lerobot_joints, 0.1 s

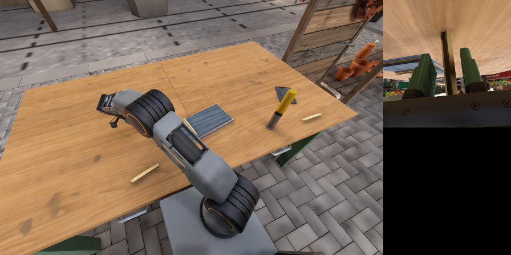R joints -29 53 70 -34 74 125, 579 166 59, 8 -57 -82, 99 15 0, 36. Torso joints 405. Base. Camera 9 138 665, 56 -23 -79, -38 -92 0
{"j1.pos": -28.5, "j2.pos": 53.3, "j3.pos": 70.1, "j4.pos": -34.4, "j5.pos": 73.6, "j6.pos": 125.0, "grip.pos": 38, "t1.pos": 405.0, "forward.pos": 0.0, "left.pos": 0.0, "turn_left.pos": 0.0}

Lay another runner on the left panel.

{"j1.pos": -28.9, "j2.pos": 48.2, "j3.pos": 79.1, "j4.pos": -38.4, "j5.pos": 63.9, "j6.pos": 118.7, "grip.pos": 38, "t1.pos": 405.0, "forward.pos": 0.0, "left.pos": 0.0, "turn_left.pos": 0.0}
